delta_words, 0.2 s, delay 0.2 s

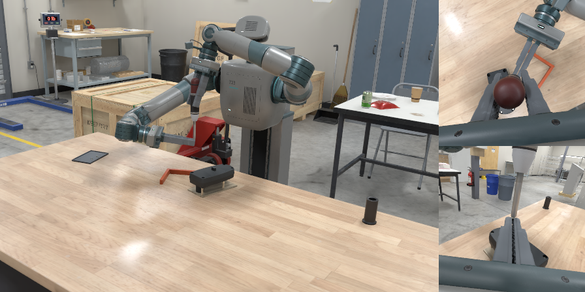R -87 548 1713, 99 14 -1, -1 1 -100, 2. L -84 393 1709, -27 95 -18, -56 0 83, 33. Camera 730, 1 31 95, 100 -3 0

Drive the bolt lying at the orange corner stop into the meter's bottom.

R up 1 tipaway 0 close 2 L down 9 tipaway 0 close 18
